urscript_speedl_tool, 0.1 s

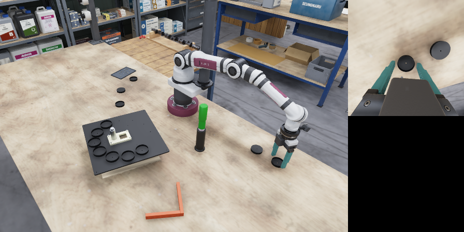R 446 784 722, 0 100 1, -25 -1 97, 61. Camera 810, 0 61 79, 100 -1 0

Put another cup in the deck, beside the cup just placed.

speedl(in_tool([-0.004, 0.000, 0.036, 0.00, 0.00, 0.00]), a=5)
rq_move(61)
